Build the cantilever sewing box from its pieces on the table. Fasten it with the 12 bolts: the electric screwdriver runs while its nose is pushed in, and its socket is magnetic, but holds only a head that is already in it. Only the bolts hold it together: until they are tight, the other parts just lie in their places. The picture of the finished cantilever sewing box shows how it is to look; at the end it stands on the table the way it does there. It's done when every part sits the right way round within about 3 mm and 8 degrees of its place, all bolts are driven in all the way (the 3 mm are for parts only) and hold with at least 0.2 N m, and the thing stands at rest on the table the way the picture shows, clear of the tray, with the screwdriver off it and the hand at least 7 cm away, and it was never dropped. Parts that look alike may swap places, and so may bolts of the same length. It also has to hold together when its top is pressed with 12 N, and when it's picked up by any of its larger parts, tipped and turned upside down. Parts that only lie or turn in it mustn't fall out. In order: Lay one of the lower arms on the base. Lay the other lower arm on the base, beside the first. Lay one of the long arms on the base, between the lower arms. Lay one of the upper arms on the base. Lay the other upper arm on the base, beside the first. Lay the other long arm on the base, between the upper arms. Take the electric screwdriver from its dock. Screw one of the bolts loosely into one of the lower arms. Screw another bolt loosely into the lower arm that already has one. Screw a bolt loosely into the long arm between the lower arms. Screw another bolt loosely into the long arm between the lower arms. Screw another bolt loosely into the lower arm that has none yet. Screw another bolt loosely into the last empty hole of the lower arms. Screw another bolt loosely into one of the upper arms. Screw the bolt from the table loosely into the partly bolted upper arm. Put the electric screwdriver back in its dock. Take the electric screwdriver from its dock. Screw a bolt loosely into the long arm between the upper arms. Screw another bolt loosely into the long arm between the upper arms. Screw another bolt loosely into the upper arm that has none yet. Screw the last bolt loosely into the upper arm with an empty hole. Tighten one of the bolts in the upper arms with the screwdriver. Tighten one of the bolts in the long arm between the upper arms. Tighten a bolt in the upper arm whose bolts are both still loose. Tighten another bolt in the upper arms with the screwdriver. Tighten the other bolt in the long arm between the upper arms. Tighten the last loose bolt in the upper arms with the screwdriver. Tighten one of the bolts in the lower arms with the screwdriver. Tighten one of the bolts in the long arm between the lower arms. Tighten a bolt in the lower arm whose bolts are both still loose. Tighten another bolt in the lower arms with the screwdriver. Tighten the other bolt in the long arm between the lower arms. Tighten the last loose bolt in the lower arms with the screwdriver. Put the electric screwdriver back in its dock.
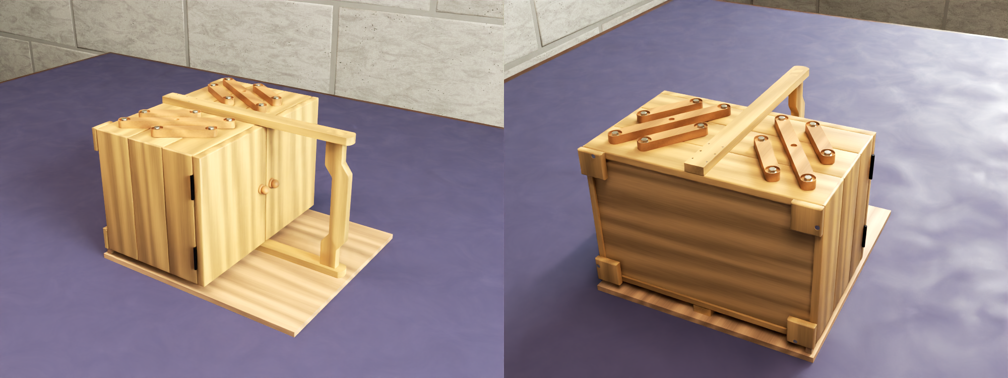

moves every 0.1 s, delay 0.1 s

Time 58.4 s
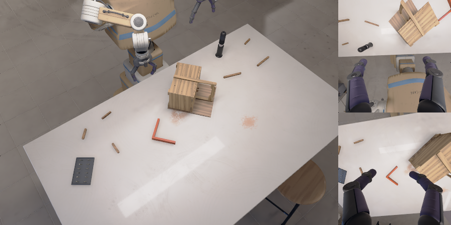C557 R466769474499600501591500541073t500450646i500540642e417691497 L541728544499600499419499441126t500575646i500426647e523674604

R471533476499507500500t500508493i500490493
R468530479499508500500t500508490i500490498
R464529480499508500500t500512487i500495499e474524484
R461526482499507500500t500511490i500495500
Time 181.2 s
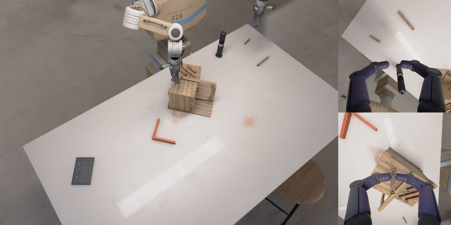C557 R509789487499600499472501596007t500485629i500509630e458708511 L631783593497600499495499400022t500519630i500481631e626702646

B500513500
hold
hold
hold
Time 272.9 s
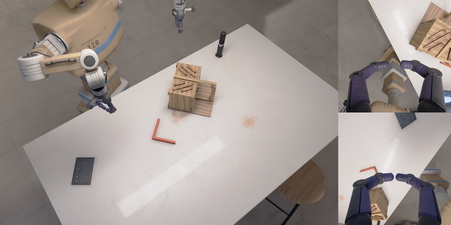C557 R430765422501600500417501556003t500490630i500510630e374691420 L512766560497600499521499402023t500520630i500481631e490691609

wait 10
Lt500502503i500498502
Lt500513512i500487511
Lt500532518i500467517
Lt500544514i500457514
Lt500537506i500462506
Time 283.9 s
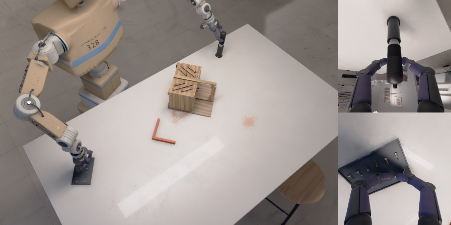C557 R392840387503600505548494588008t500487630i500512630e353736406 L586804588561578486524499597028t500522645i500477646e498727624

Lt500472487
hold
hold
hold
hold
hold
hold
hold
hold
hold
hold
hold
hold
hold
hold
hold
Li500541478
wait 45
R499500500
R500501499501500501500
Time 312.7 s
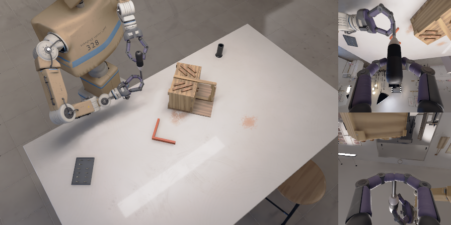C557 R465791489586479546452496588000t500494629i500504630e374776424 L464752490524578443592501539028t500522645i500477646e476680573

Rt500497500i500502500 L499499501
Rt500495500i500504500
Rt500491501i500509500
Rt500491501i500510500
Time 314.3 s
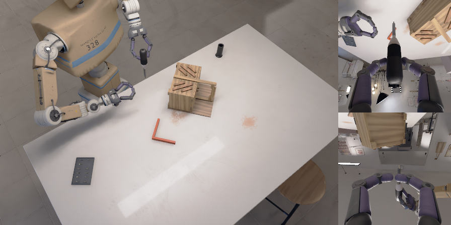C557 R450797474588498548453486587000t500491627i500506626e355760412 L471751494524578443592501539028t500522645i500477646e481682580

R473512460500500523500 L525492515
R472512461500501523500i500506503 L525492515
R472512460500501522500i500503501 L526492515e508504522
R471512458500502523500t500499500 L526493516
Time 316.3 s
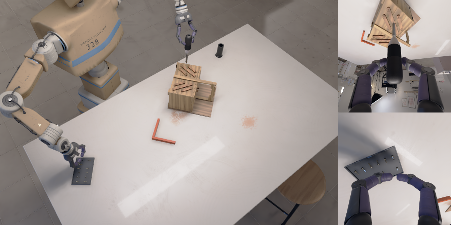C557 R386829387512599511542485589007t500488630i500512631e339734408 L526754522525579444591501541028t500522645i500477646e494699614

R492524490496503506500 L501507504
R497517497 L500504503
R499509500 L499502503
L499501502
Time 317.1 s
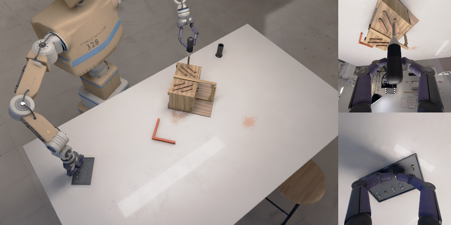C557 R382840381502600505548494588007t500488630i500512631e347737407 L528759523525579444591501542028t500522645i500477646e495702615

L499499502
L499499502
L500499503
hold
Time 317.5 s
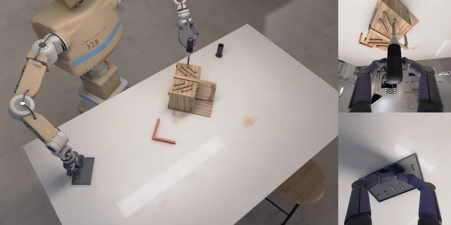C557 R382840381503600505548494588007t500488630i500512631e347737407 L528760523525579444591501542028t500522645i500477646e495702616

L499498502
hold
hold
hold
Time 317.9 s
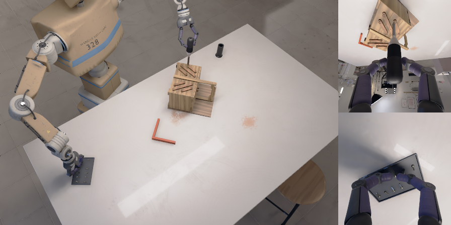C557 R382840381503600505548494588007t500488630i500512631e347737407 L528760523525579444591501542028t500522645i500477646e495702616

hold
hold
hold
hold
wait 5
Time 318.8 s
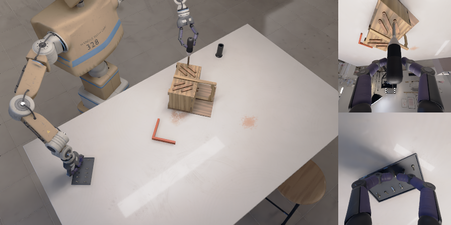C557 R382840381503600505548494588007t500488630i500512631e347737407 L528760523525579444591501542028t500522645i500477646e495702616

hold
hold
hold
hold
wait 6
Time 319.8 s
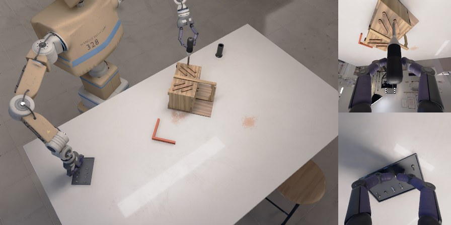C557 R382840381503600505548494588007t500488630i500512631e347737407 L528760523525579444591501542028t500522645i500477646e495702616

hold
hold
hold
hold
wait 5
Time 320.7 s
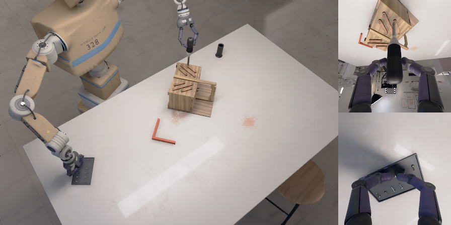C557 R382840381503600505548494588007t500488630i500512631e347737407 L528760523525579444591501542028t500522645i500477646e495702616

hold
hold
L500498501
L502499501
L502500502
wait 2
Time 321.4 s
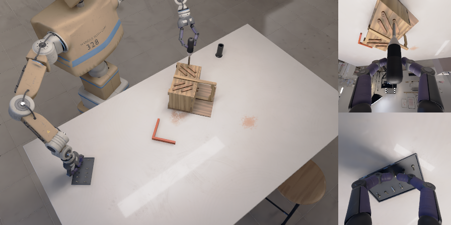C557 R382840381503600505548494588007t500488630i500512631e347737407 L529760523525579444591501542028t500522645i500477646e496703615

L499499501
L499501501
L499501502
L499501502
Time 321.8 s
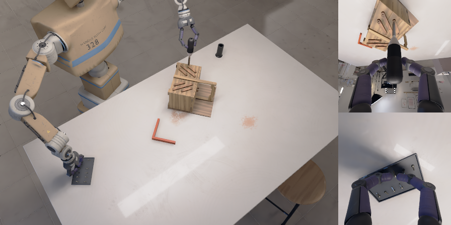C557 R382840381503600505548494588007t500488630i500512631e347737407 L529761523525579444591501542028t500522645i500477646e496703615

hold
L499498502
hold
hold
hold
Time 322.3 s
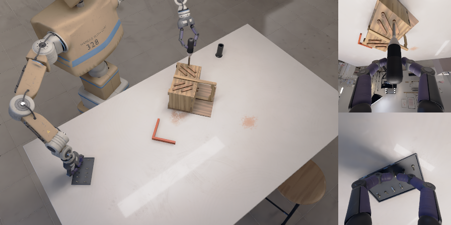C557 R382840381503600505548494588007t500488630i500512631e347737407 L529761523525579444591501542028t500522645i500477646e496703615

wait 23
L499497501
hold
L499496501
hold
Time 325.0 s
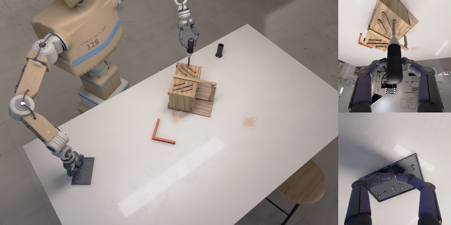C557 R382840381503600505548494588007t500488630i500512631e347737407 L529761523525579444591501542028t500522645i500477646e496703615

L500497502
L500498502
L500500502
L500501502
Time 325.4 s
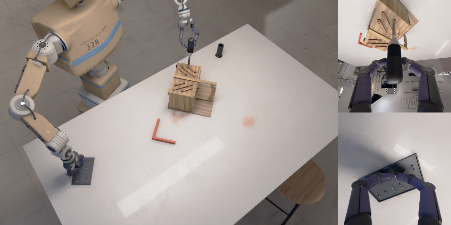C557 R382840381503600505548494588007t500488630i500512631e347737407 L529760523525579444591501542028t500522645i500477646e496703615

L499501502
L499500502
L499499502
Li500541478
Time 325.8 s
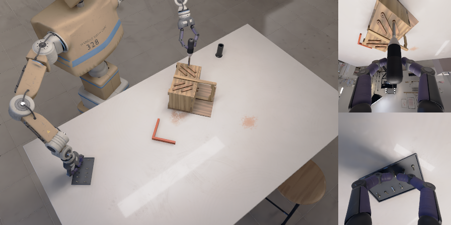C557 R382840381503600505548494588007t500488630i500512631e347737407 L529762523525579444591501542028t500522645i500477646e496703615

hold
L499498502
L499499502
L499500502
L499501502
L499500501
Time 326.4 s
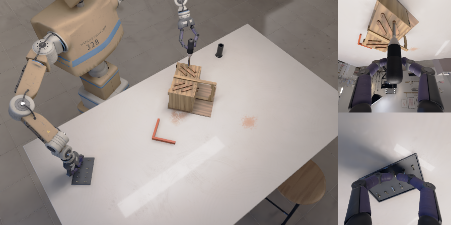C557 R382840381503600505548494588007t500488630i500512631e347737407 L529762523525579444591501542028t500522645i500477646e496704616

L499499501
L500499501
L500500502
hold
L499498502
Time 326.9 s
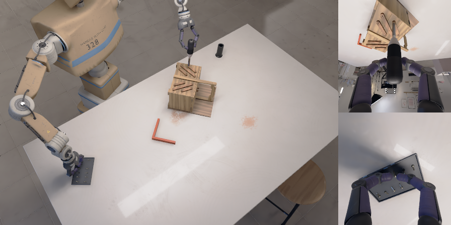C557 R382840381503600505548494588007t500488630i500512631e347737407 L529763523525579443591501542028t500522645i500477646e496704616

hold
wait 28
L499499502
L499500502
hold
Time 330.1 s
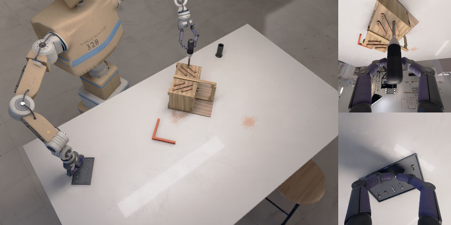C557 R382840381503600505548494588007t500488630i500512631e347737407 L529763523525579443591501542028t500522645i500477646e496704616

L499498502
hold
L500498501
hold
hold
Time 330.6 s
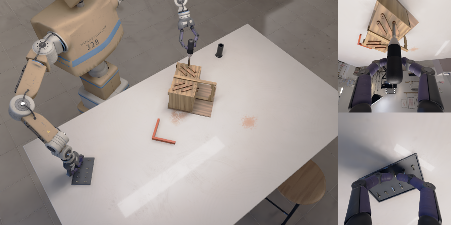C557 R382840381503600505548494588007t500488630i500512631e347737407 L529763523525579444591501542028t500522645i500477646e496704616

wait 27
L499497501
L499496501
hold
hold
L499499502
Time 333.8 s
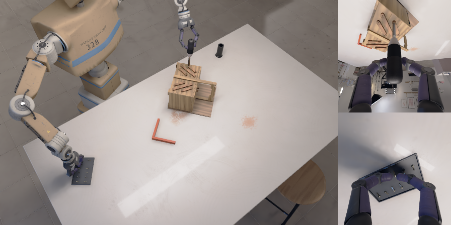C557 R382840381503600505548494588007t500488630i500512631e347737407 L529762523525579444591501542028t500522645i500477646e496704615

hold
L500500502
hold
L499500502
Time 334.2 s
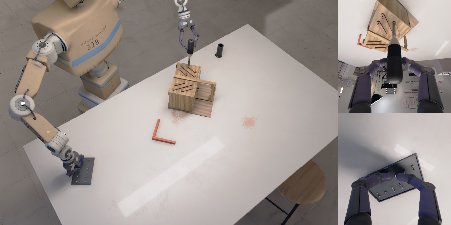C557 R382840381503600505548494588007t500488630i500512631e347737407 L529763523525579443591501542028t500522645i500477646e496704616

L499501502
L499498502
hold
L500498501
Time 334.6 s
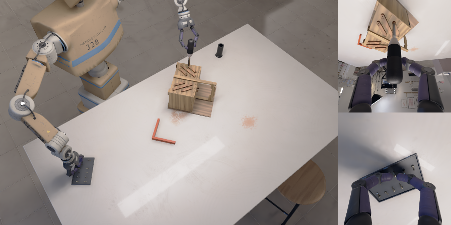C557 R382840381503600505548494588007t500488630i500512631e347737407 L529763524525579444591501542028t500522645i500477646e496704616

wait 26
L499499502
L499500502
L499501502
L499498502
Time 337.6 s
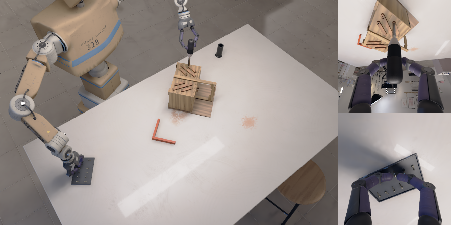C557 R382840381503600505548494588007t500488630i500512631e347737407 L529763523525579443591501542028t500522645i500477646e496704616

hold
L500498501
hold
hold
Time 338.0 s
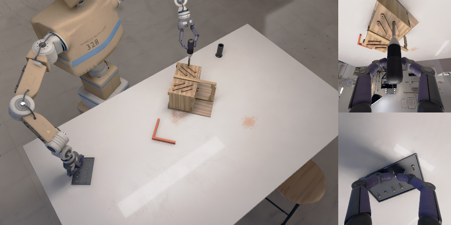C557 R382840381503600505548494588007t500488630i500512631e347737407 L529763524525579444591501542028t500522645i500477646e496704616

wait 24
L499497502
L499496502
hold
hold
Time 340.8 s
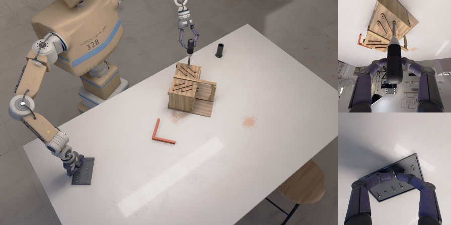C557 R382840381503600505548494588007t500488630i500512631e347737407 L529762524525579444591501542028t500522645i500477646e496704616

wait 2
L499499502
L499500502
L499500502
L499500501
hold
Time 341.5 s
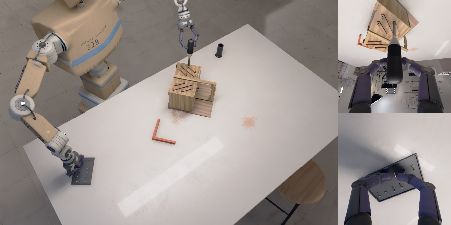C557 R382840381503600505548494588007t500488630i500512631e347737407 L529763524525579443591501542028t500522645i500477646e496704616

L500498502
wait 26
L499499502
L499500502
hold
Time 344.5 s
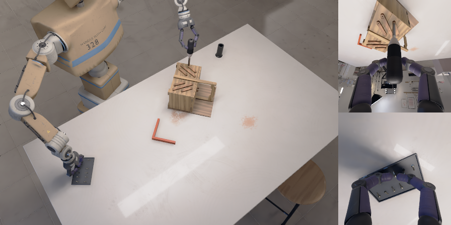C557 R382840381503600505548494588007t500488630i500512631e347737407 L529763524525579443591501542028t500522645i500477646e496704616

L499498502
L500498501
L500498501
hold
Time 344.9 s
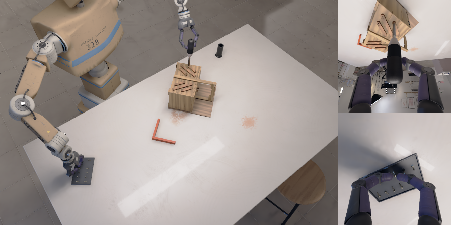C557 R382840381503600505548494588007t500488630i500512631e347737407 L529763524525579444591501542028t500522645i500477646e496704616

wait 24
L499497501
hold
hold
hold
hold
L500499501
L500500501
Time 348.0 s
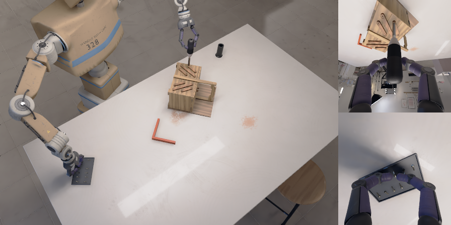C557 R382840381503600505548494588007t500488630i500512631e347737407 L529762524525579444591501542028t500522645i500477646e496704616

L499500501
L498501502
L499501502
L500498502
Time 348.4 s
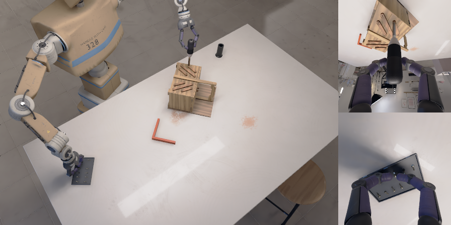C557 R382840381503600505548494588007t500488630i500512631e347737407 L529763523525579443591501542028t500522645i500477646e496704616

hold
hold
hold
hold
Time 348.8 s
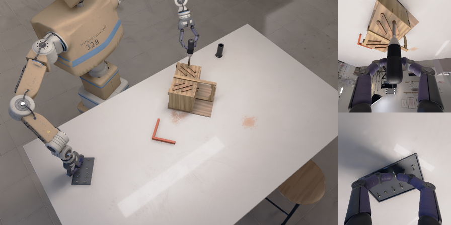C557 R382840381503600505548494588007t500488630i500512631e347737407 L529763523525579444591501542028t500522645i500477646e496704616

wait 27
L499497502
hold
L499497501
hold
L499498501
L499499501
L499500501
L499500502
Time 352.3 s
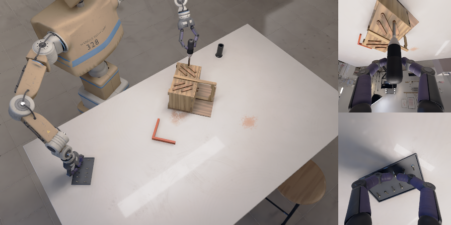C557 R382840381503600505548494588007t500488630i500512631e347737407 L529763523525579444591501542028t500522645i500477646e496704615

L499500502
hold
L499498502
hold
hold
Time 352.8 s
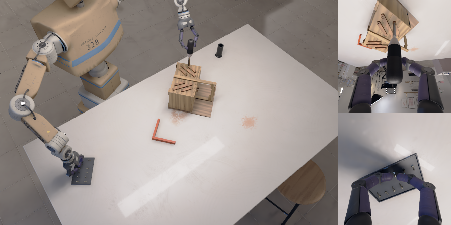C557 R382840381503600505548494588007t500488630i500512631e347737407 L529763523525579444591501542028t500522645i500477646e496704616

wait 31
L500500502
L500502502
L499504502
L499504502
L500504502
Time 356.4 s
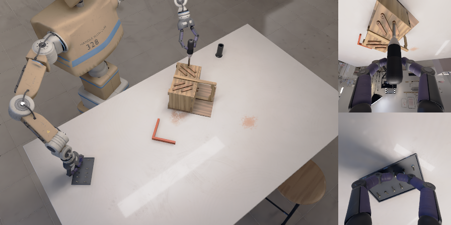C557 R382840381503600505548494588007t500488630i500512631e347737407 L529763523525578443591501542028t500522645i500477646e497705616

L500504502
L499504502
L499504502
hold
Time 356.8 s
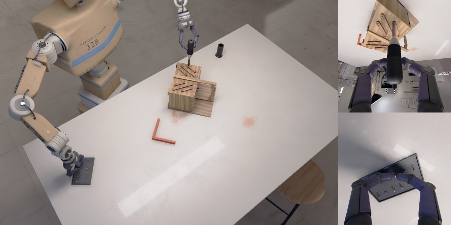C557 R382840381503600505548494588007t500488630i500512631e347737407 L529764523525578443591501542028t500522645i500477646e497705616

hold
hold
hold
hold
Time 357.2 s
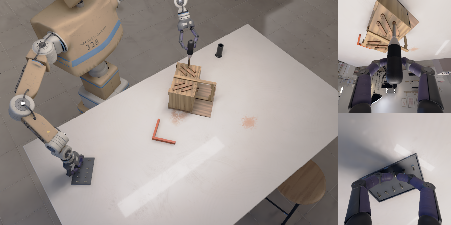C557 R382840381503600505548494588007t500488630i500512631e347737407 L529764523525578443591501542028t500522645i500477646e497705616

hold
hold
hold
L499501502
